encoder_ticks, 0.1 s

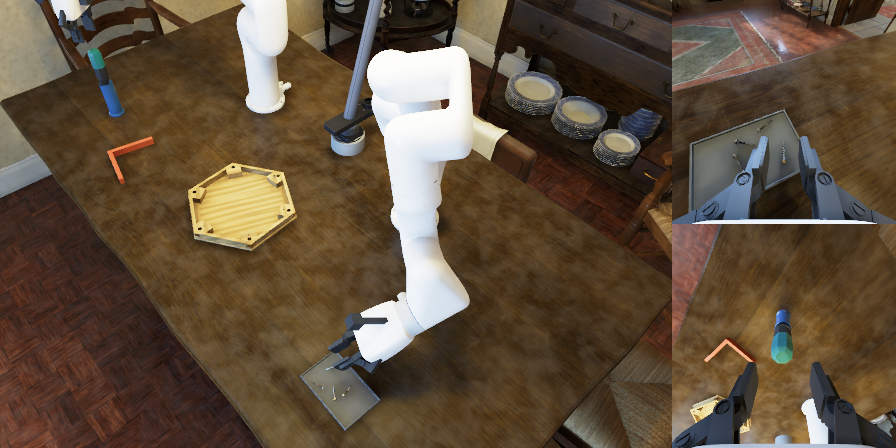R joints -7 -1 -27 108 0 72 18, 451 -603 285, 1 0 -100, -80 -60 0, 56. L joints -2 22 -41 141 102 65 -151, 480 516 56, 76 -36 -54, -43 -90 0, 32. Camera 828 887 1084, -42 -48 -77, -75 66 0
1963,2039,1737,3280,2044,2869,2256,56,2021,2303,1580,3651,3211,2787,325,32

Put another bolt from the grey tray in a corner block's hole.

1963,2039,1737,3280,2044,2869,2256,56,2020,2305,1581,3650,3212,2788,324,11
